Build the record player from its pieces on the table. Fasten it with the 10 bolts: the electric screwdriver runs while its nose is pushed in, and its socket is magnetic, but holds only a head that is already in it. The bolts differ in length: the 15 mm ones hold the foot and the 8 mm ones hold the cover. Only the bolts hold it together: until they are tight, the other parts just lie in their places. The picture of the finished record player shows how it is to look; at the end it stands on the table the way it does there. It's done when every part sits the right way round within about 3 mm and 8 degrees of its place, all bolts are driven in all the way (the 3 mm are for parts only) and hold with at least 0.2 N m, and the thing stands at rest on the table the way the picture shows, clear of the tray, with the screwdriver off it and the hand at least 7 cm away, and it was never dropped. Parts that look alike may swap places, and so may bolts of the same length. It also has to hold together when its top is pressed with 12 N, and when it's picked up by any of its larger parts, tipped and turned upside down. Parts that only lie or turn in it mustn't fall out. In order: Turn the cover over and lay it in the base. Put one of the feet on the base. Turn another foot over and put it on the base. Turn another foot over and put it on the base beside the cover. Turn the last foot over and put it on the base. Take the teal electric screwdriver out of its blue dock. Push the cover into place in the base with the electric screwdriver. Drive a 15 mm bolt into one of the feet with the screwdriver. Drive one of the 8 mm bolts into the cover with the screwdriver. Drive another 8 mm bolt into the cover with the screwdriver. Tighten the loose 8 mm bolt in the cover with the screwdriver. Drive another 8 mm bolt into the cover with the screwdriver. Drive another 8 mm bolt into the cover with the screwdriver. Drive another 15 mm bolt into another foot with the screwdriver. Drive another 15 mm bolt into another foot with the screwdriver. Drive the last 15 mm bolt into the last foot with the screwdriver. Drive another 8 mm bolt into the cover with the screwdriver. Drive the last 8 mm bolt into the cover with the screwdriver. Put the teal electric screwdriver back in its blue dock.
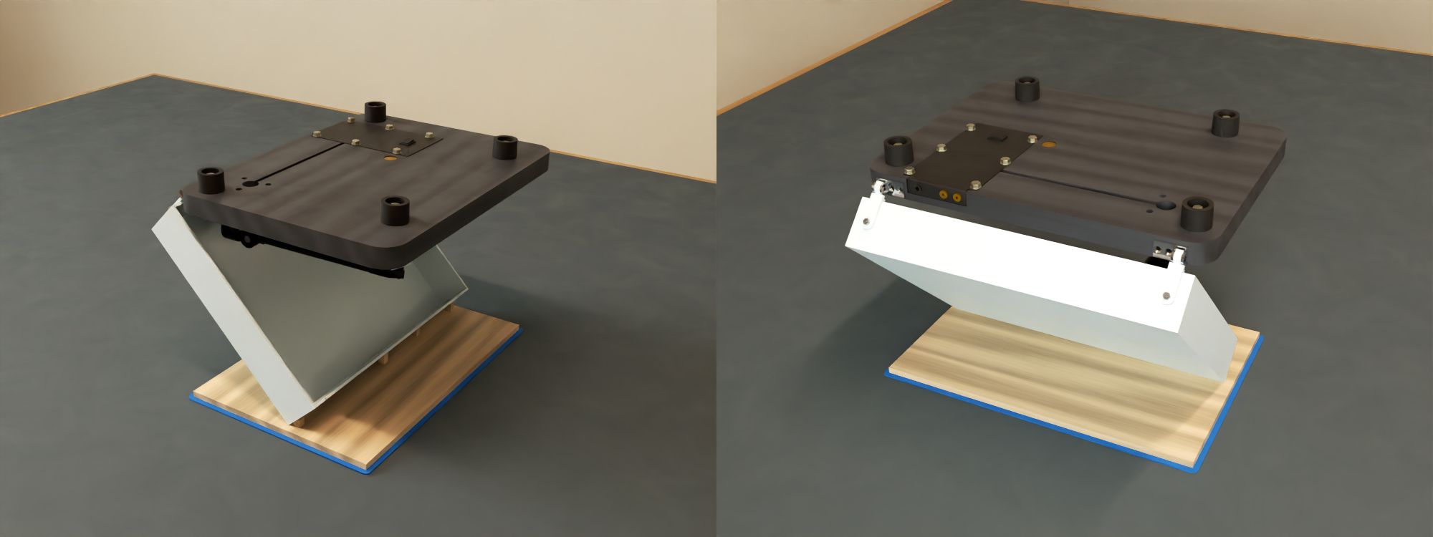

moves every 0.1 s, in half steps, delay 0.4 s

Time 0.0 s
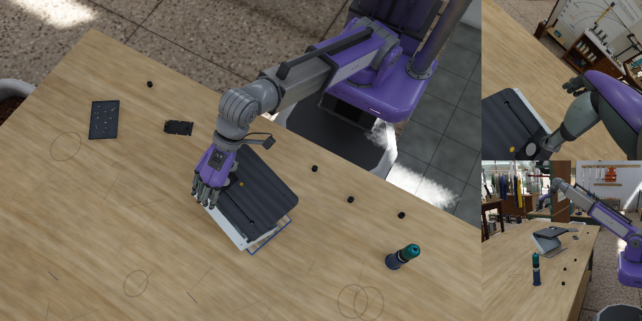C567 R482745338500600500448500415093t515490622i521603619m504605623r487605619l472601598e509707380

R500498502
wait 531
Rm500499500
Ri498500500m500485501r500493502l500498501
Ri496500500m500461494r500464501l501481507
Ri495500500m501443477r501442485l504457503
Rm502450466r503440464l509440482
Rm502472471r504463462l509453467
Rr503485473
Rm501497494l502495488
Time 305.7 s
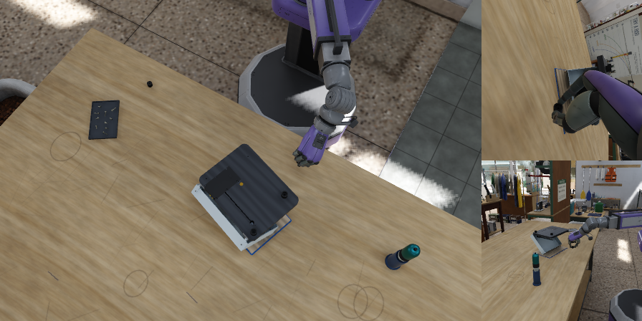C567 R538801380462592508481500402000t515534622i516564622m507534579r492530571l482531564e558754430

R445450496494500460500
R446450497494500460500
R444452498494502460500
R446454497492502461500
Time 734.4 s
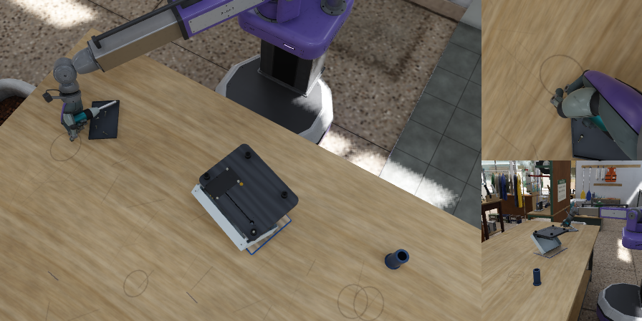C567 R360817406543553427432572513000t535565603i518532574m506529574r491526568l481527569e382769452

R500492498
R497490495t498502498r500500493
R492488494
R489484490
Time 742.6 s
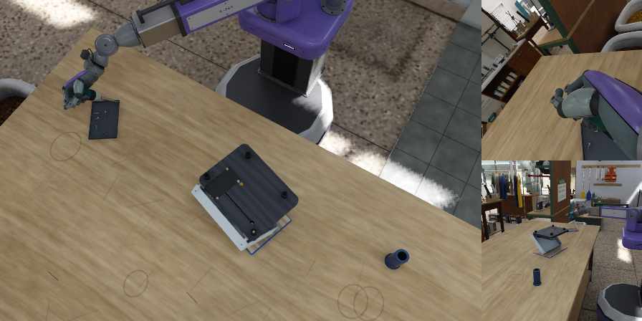C567 R365788417502532405404527507000t535565603i518532574m506529574r492526568l481527569e413765472

R538480534480506528500
R538482534480506528500r499500494
R530484527485506522500
R521490519489504515500
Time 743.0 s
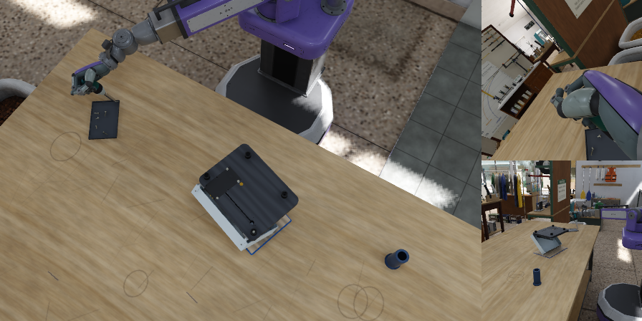C567 R371782423491518402401508510000t535565601i518532574m506529574r492526568l481527569e425769479

R511494510494502508500t498501500
Rt499500500
Rt499500500
Rt500501500
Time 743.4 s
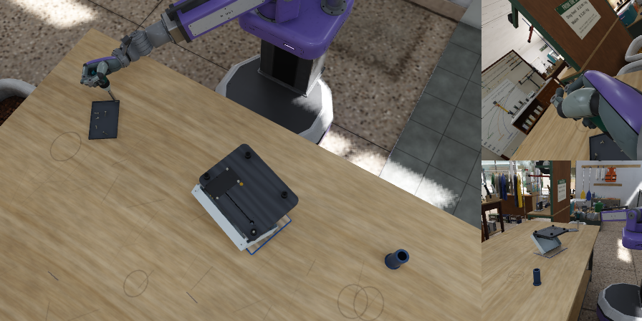C567 R377778429485504401401493515000t534565601i518532574m506529574r491526568l480527569e434776484

R502498501t500501500l502500483
hold
Rr500500494
hold
hold
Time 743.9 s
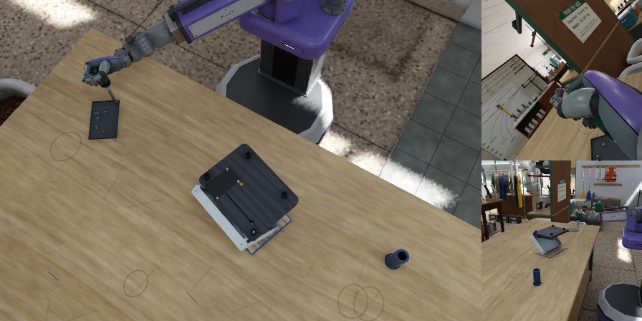C567 R378778430485501401402491515000t535565602i518532574m506529574r491526568l480527569e435777484

hold
Rr501501494
hold
hold
hold
hold
Rr500500495
hold
hold
Rr499500495
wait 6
Rr500501495
R500502500500500500500
R500508500
R502512500r501500495
R502510501
R502508501
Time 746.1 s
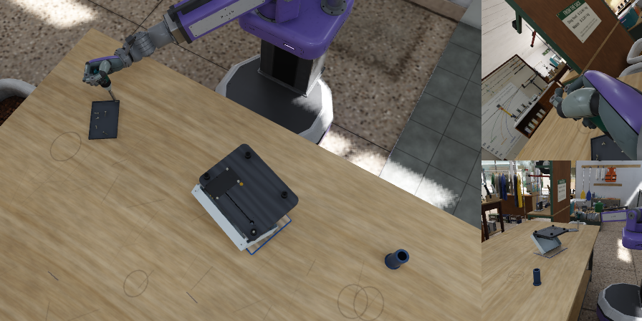C567 R378778430485501401402491515000t536565602i518532574m506529574r491526568l480527569e436777484

R502506501
R501502498500494502500
R500500494500488500500r500500495
R501498487500480500500
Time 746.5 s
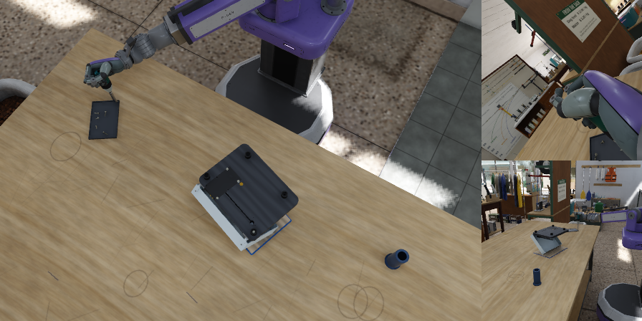C567 R378780430485500401402491515000t536565602i518532574m506529574r492526568l480527569e436779484

R502498483500472500500
R504500483500466500500r499500495
R509500487500464500500
R512500497500468500500
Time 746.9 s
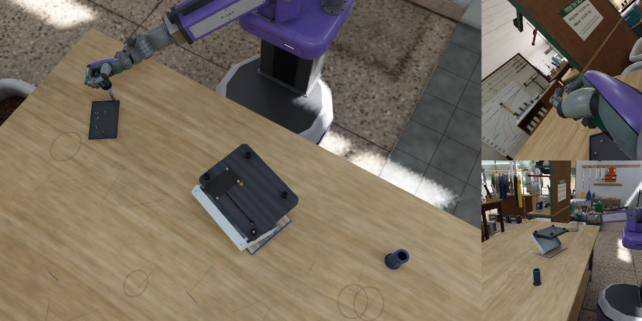C567 R379781430488500401401490511000t536565602i518532574m506529574r492526568l481527569e434780485

R514500505500476500500
R513498509500486500500
R511498510
R508498508t498501499
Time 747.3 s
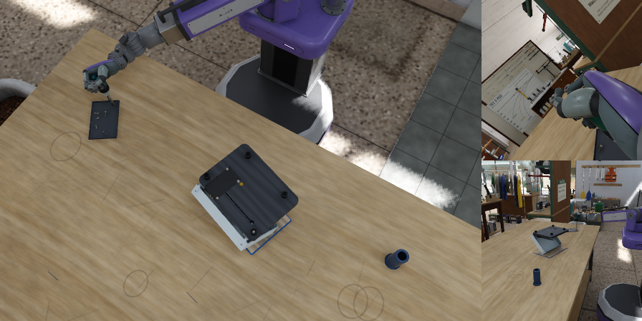C567 R380781426509500400401491491000t536565602i518532574m506529574r491526568l481527569e426781486

R508498508
R508498508r500501495
R508498508
hold
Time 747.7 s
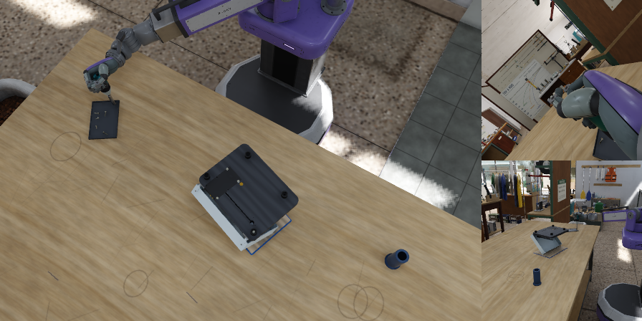C567 R383781427520500402403491480000t536565602i518532574m506529574r491526568l480527569e423781489

R503496503
R503494503
R502490501
R500490498
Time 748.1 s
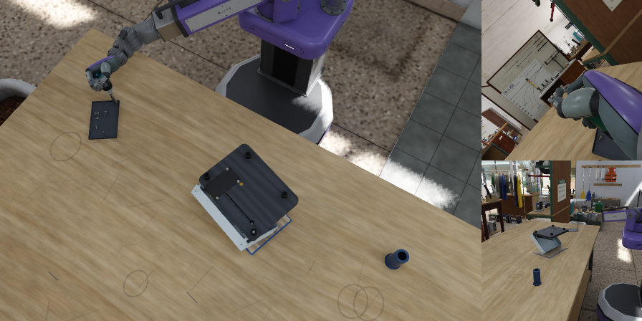C567 R384781429520500402403491480000t535565602i518532574m506529574r491526568l480527569e424781490

R497490495502498500500t499501500
R491494490507500496500
R482498480514500490500
R474506470521500484500r500500495
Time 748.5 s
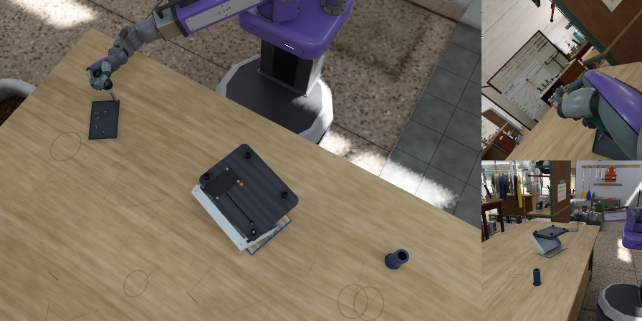C567 R385780429520500402403491480000t535565602i518532574m506529574r492526568l480527569e425780491

R468514463528500478500
R463518460530502474500
R461522460532502473500l503500483
R463526460533500475500
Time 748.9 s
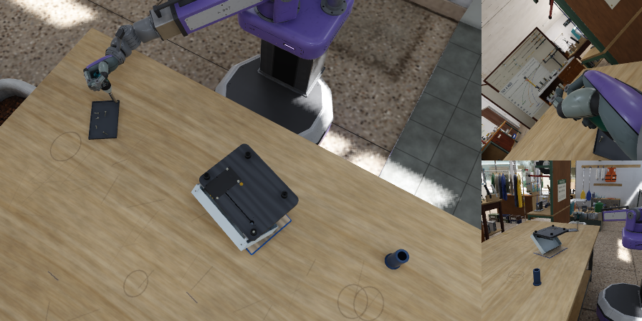C567 R383779427521503402402495479000t535565602i518532574m506529574r492526568l480527569e423777489

R466528463533500475500r501500495
R468534465532500473500l502500483
R469536467532502473500
R469542469532502473500
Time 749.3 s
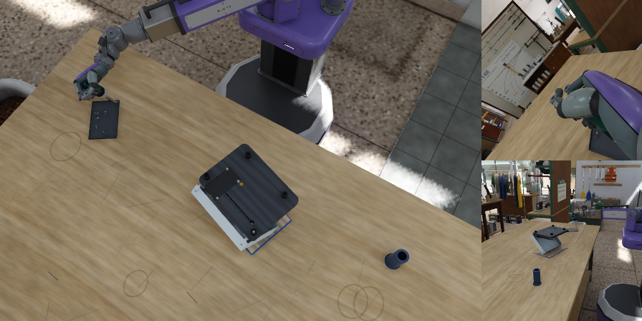C567 R376784419523517404403515480000t535565602i518532574m506529574r492526568l480527569e415771482

R471544468533500475500r500500495
R474546470533500475500
R475546473534500473500
R478548479534500473500t498502499
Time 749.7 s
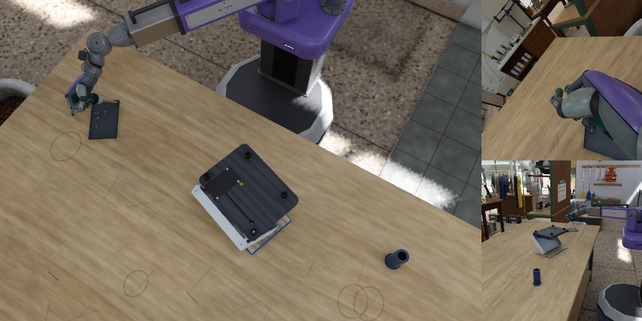C567 R369792412528532409408537485000t535565602i518532574m506529574r492526568l481527569e405766472

R483550482533500475500r499500495
R488550485531500477500
R491546488528500478500
R494534491521500484500
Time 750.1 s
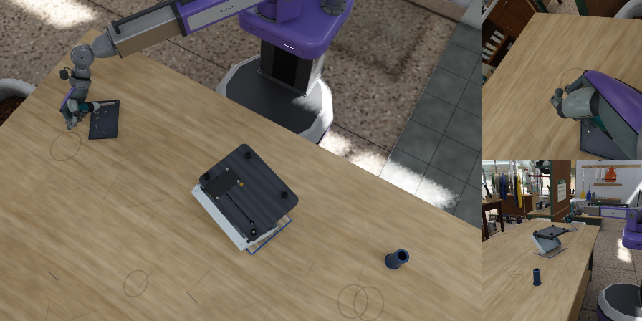C567 R364802406535544417417555495000t535565602i518532574m506529574r492526568l481527569e394765461

R497518497512500491500t498502499r500500495
R500506500507500496500
hold
Rt498502499
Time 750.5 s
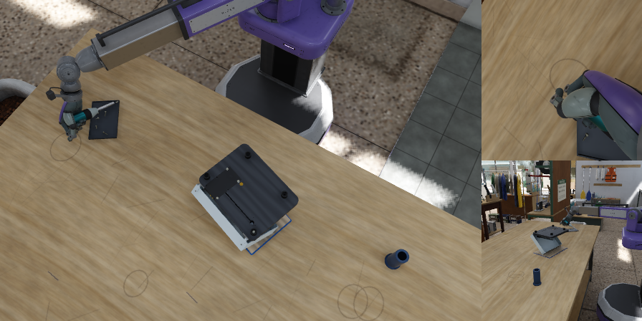C567 R361813403543553427428569507000t535565602i518532574m506529574r491526568l481527569e384767451

hold
hold
hold
hold
